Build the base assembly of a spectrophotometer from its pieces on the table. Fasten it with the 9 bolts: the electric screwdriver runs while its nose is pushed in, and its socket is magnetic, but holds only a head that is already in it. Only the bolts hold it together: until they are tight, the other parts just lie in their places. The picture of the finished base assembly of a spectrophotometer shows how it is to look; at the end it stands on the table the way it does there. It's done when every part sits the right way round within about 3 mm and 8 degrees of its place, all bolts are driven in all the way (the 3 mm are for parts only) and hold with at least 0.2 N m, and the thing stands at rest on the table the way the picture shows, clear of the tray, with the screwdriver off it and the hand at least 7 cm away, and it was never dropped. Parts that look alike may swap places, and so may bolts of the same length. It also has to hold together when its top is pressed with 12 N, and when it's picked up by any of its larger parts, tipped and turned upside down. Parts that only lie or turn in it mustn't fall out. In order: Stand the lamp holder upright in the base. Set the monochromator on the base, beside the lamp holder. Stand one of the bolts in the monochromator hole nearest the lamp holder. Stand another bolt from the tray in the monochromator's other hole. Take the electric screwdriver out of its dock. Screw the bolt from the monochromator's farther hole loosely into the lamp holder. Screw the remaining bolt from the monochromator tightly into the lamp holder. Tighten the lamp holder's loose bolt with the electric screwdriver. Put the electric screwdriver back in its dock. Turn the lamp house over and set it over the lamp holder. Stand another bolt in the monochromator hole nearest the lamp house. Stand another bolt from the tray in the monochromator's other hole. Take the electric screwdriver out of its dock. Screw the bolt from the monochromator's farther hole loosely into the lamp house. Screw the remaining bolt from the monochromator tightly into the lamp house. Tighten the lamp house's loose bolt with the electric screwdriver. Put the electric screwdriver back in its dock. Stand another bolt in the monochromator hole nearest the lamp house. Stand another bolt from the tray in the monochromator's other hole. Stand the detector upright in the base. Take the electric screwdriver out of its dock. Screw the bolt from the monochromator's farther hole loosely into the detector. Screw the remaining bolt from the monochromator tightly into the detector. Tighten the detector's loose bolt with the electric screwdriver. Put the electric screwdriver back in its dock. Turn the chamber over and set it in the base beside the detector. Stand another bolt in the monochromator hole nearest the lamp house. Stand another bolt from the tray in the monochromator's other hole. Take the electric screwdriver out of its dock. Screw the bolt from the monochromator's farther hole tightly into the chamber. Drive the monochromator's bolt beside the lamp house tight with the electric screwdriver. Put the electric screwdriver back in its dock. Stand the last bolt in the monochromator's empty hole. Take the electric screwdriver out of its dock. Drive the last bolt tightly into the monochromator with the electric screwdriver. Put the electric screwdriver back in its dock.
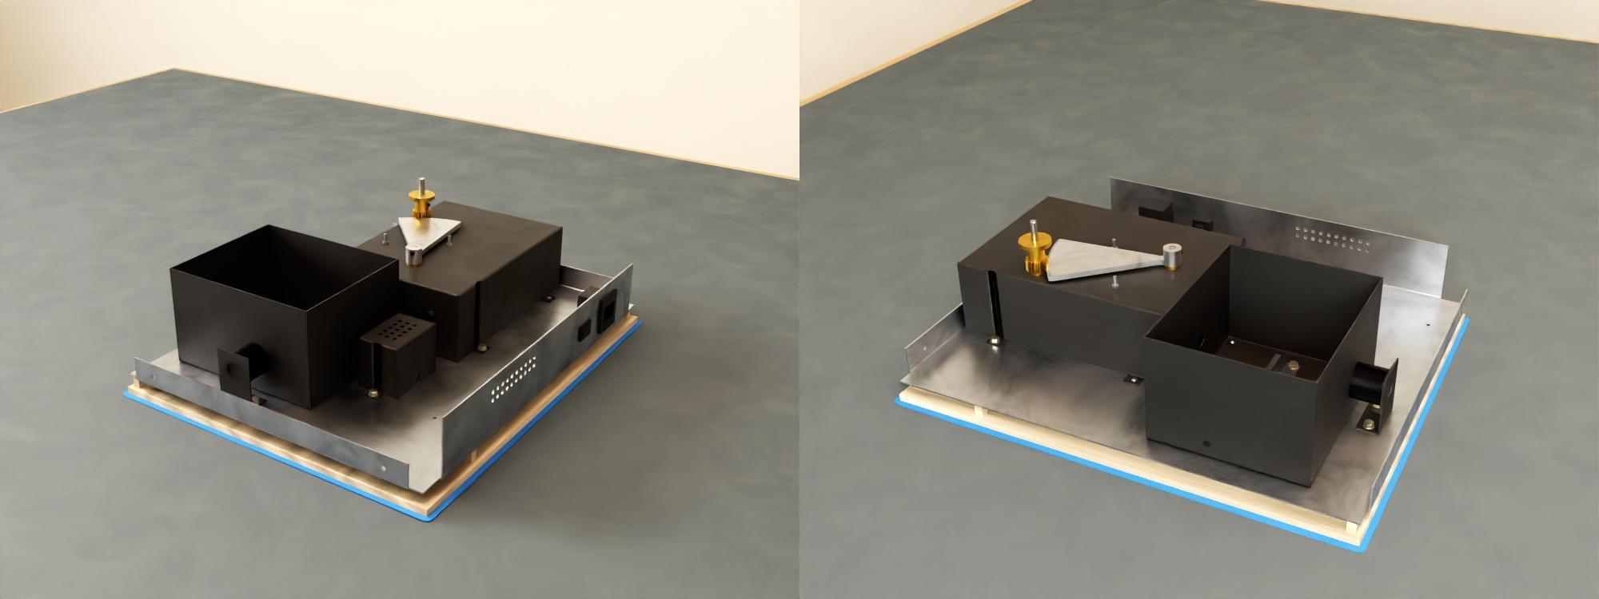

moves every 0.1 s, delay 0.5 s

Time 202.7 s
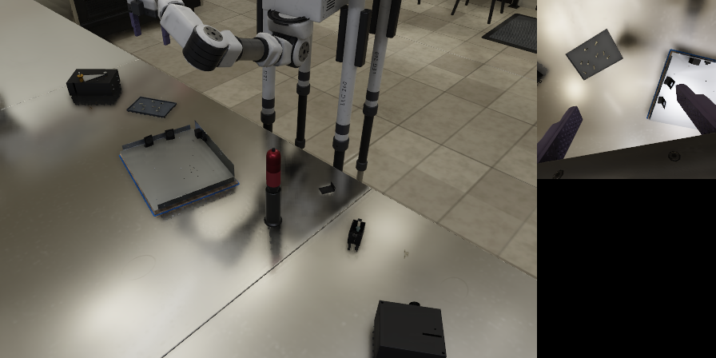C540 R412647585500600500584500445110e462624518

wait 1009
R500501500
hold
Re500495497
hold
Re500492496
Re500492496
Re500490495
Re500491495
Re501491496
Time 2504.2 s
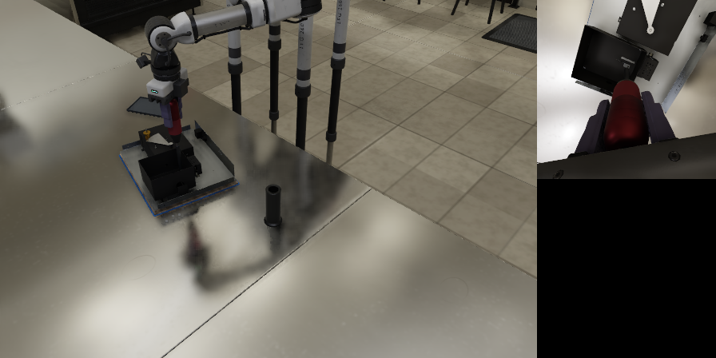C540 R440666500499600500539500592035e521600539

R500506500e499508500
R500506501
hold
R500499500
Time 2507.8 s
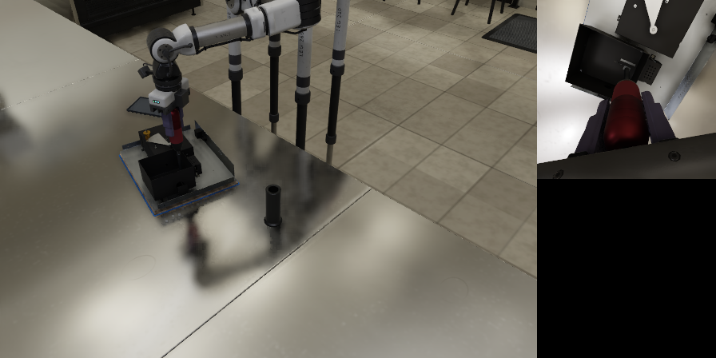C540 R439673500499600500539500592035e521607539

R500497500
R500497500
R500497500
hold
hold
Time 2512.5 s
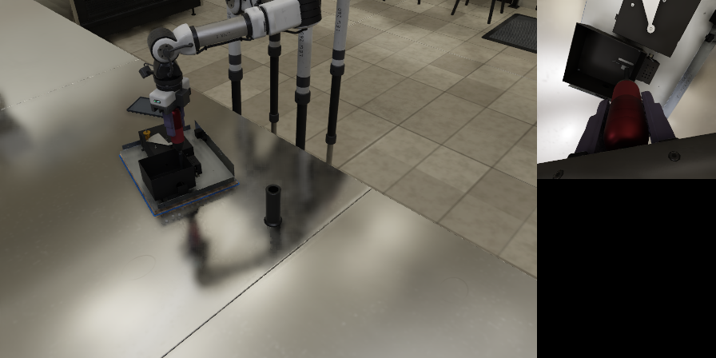C540 R440673501500600500539500592035e522607539

hold
hold
hold
hold
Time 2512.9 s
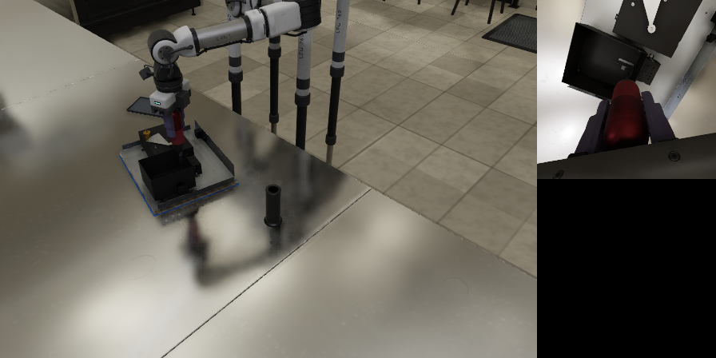C540 R440674500500600501539500592035e522609539

hold
hold
hold
hold
hold
hold
hold
hold
hold
R500500500
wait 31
R500501500
R500504500
R500506500
hold
R500503500
hold
hold
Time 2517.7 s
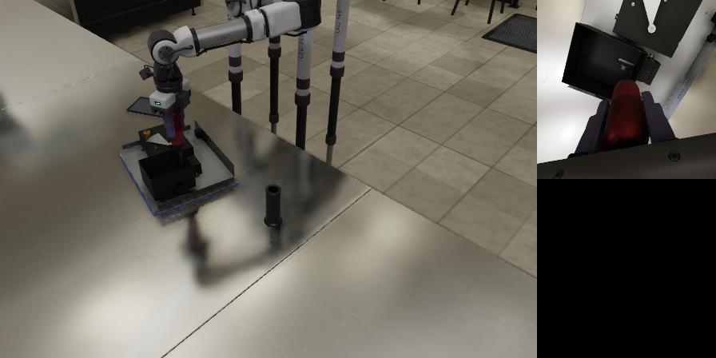C540 R440675500500600500539500592035e522609539

hold
hold
hold
hold
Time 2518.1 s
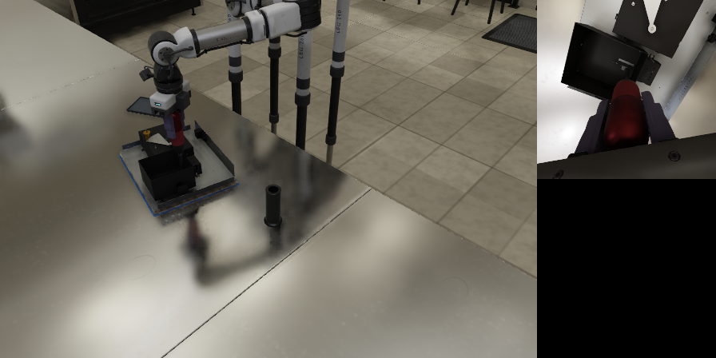C540 R440675500499600500539500592035e522609539

hold
hold
hold
hold
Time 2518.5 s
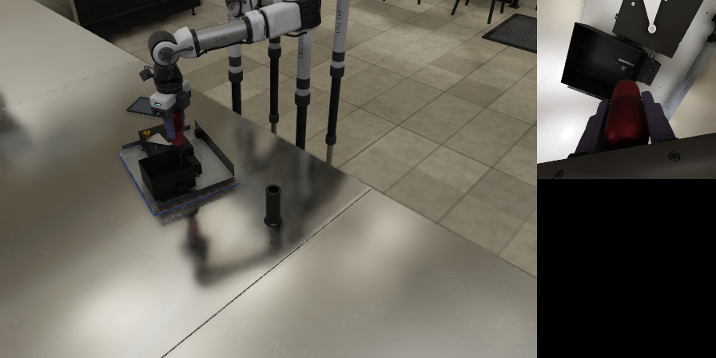C540 R440675500500600500539500592035e522609539

hold
hold
hold
hold
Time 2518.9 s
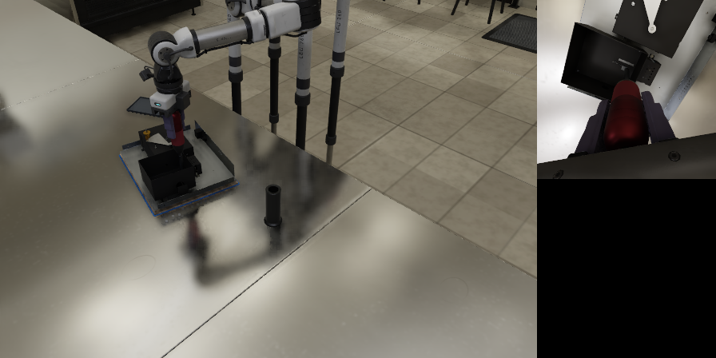C540 R440675500500600500539500592035e522609539

hold
hold
hold
hold
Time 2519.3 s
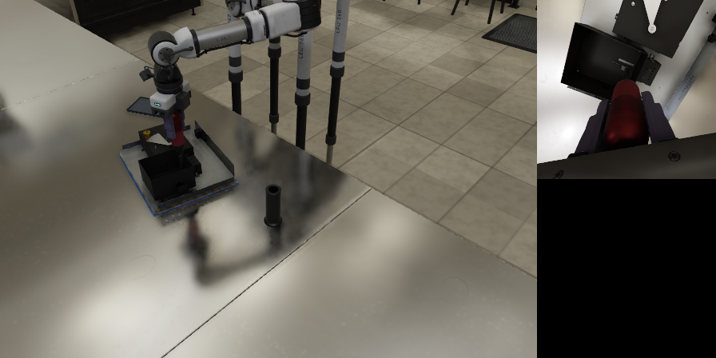C540 R440675500500600500539500592035e522609539

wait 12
R500503500
hold
hold
hold
hold
R500503501
hold
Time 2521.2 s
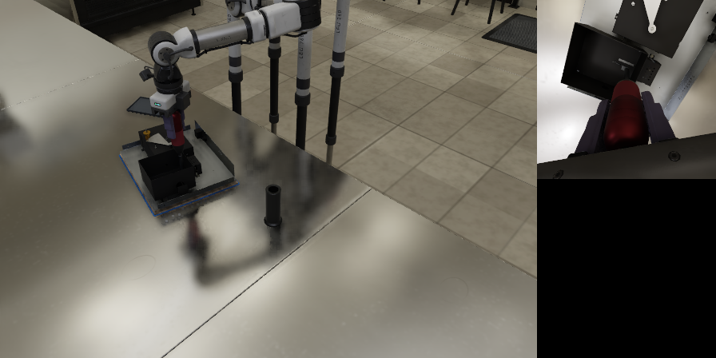C540 R440675500500600500539500592035e522609539

R500503500
R500503500
hold
R500503500
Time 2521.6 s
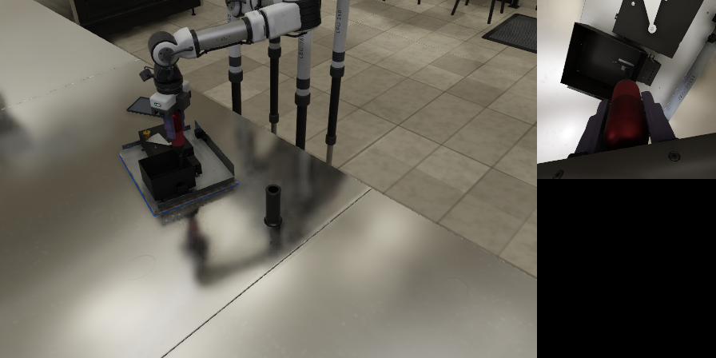C540 R440676500500600500539500592035e522609539

hold
hold
hold
hold
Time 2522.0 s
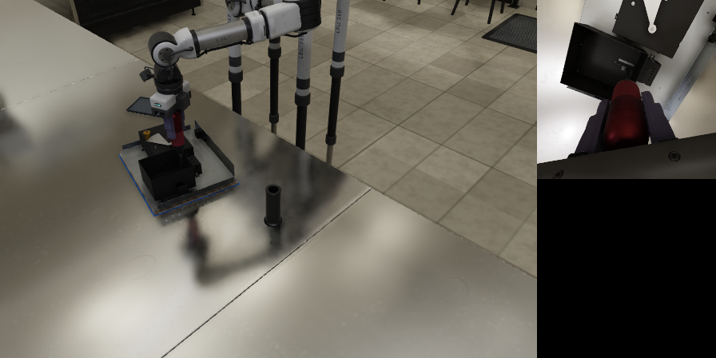C540 R440676501500600500539500592035e522609539

hold
hold
hold
hold
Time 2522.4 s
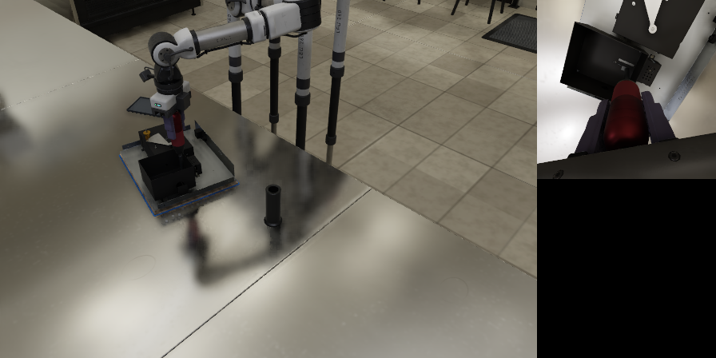C540 R440676501499600500538500592035e522609539

R500501500
R500500500
R500500500
hold
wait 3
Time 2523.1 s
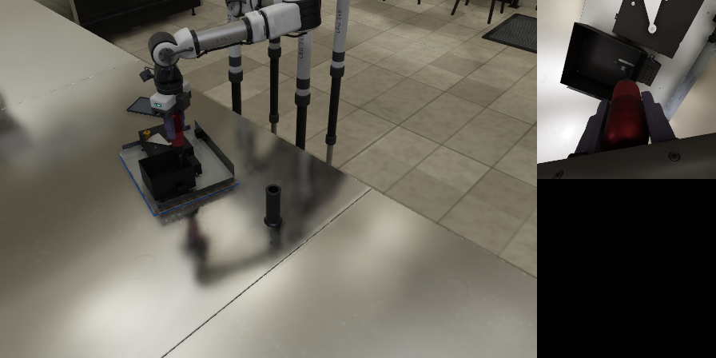C540 R440676501500600500539500592035e522609539

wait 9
R500500500
R500494500
R500486500e500486500
R500477500e499477499
R500478501e500478499
R500487501
hold
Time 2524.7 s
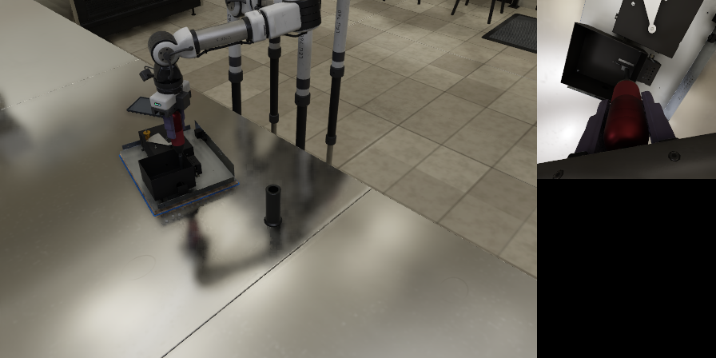C540 R440675500499600500539500592035e522609539

hold
R500497500
hold
hold
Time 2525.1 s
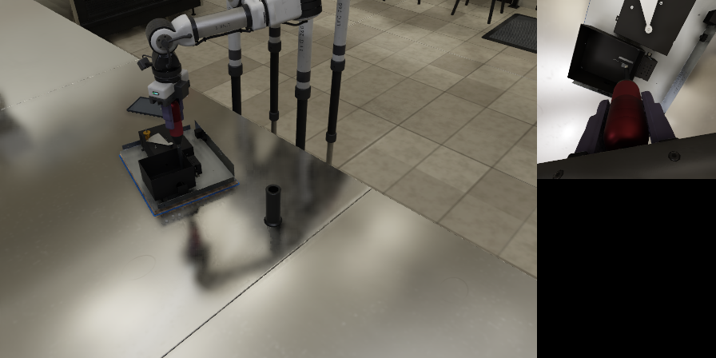C540 R440667501500600500539500592035e522602539

hold
R500499500
hold
hold
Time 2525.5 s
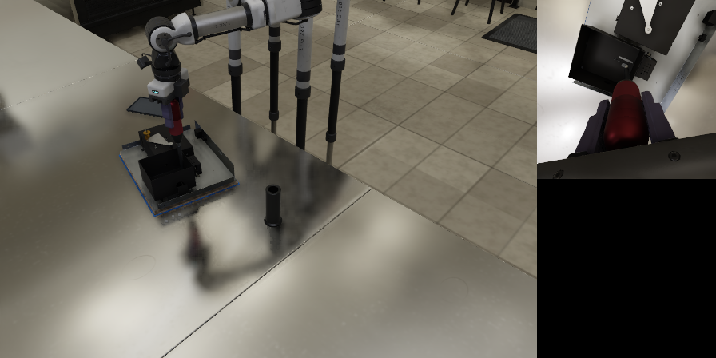C540 R440667501500600501539500592035e522601539

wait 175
R500496500
R500491500
R500484500
R500477500
R500471500
R500467501
R500466503
R501467506500501500500
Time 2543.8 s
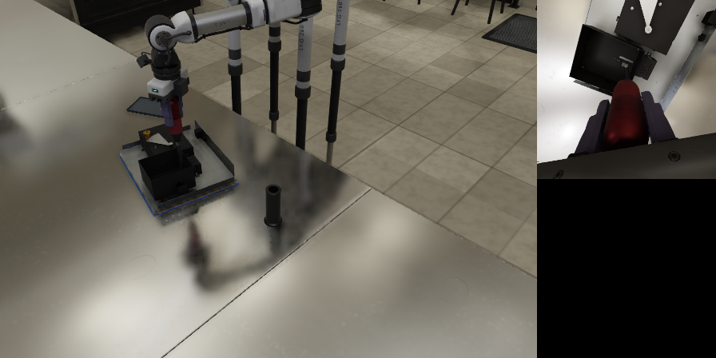C540 R440665500500600500539500592035e522600540

R503473514500503500500
R505481523500504501500
R506492531500505501500
R507503535500506500500
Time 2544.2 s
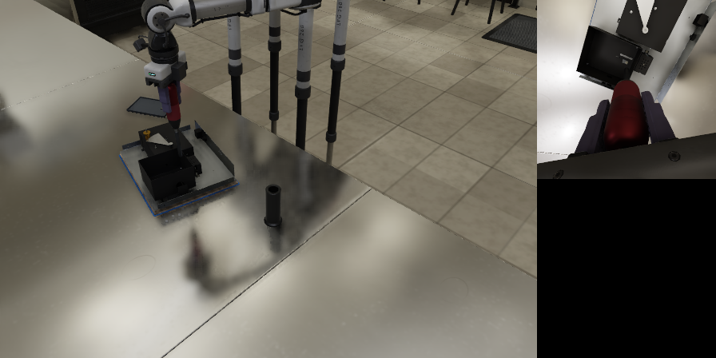C540 R440654501499600500539500592035e521595541

R508513535500506501500
R508521532500505501500
R507527527500505501500
R505531522500504500500
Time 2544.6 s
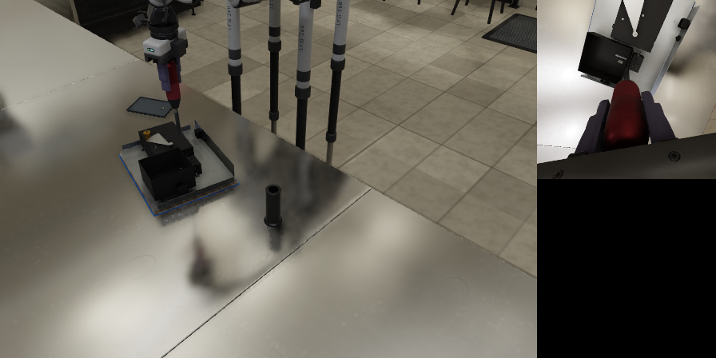C540 R441643507499600500543500590035e524589544

R504532516500503500500
R502531510
R501525505
R501518503
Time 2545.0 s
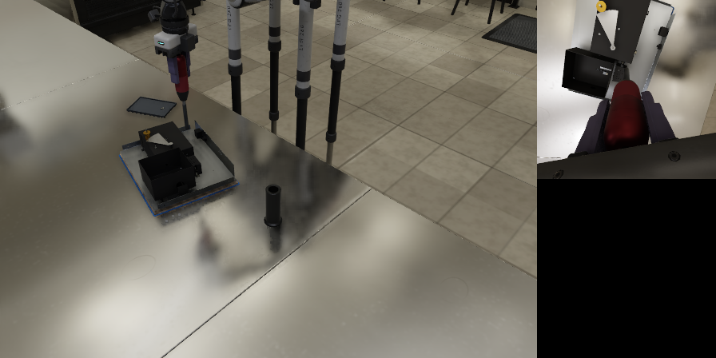C540 R444648521498600500550502587035e532591549

R501509501
R500502500
hold
hold
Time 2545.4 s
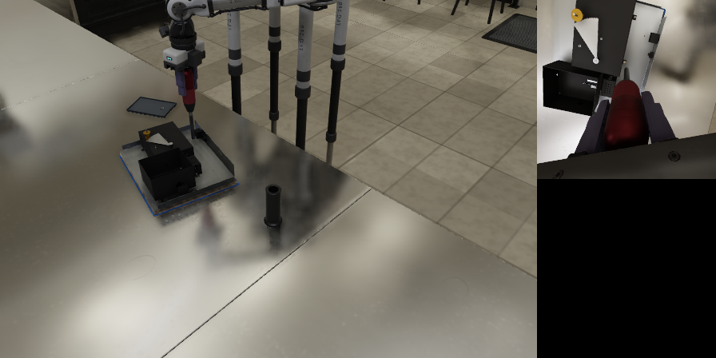C540 R446662529498600499554502584035e535597549

R500499500
hold
hold
hold
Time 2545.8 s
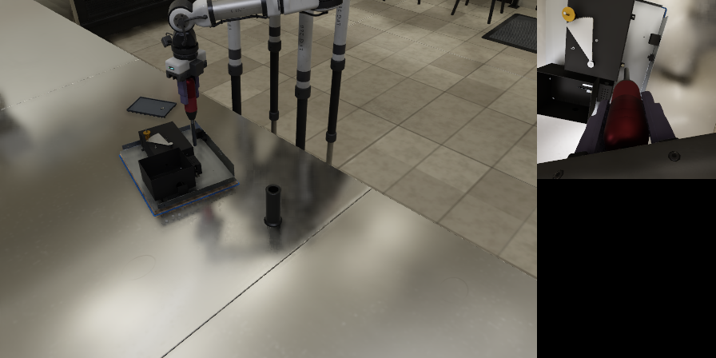C540 R446667529497600499554502584035e535599549

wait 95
R499500500
R498501499
R497504498
R496508498
R496509498
R497508499
R498506499
R499503499
hold
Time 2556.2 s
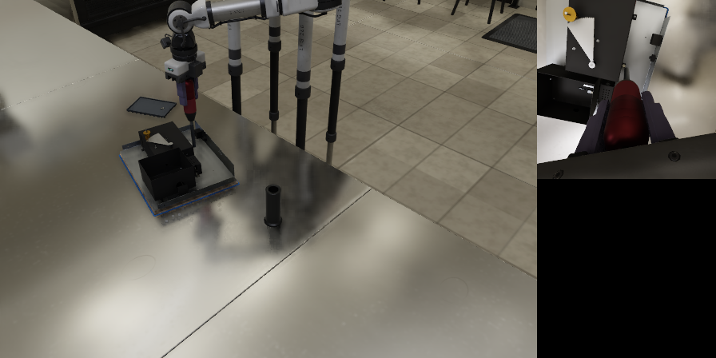C540 R445668529498600499554502584035e535600548

hold
R500499500500500501500
hold
hold
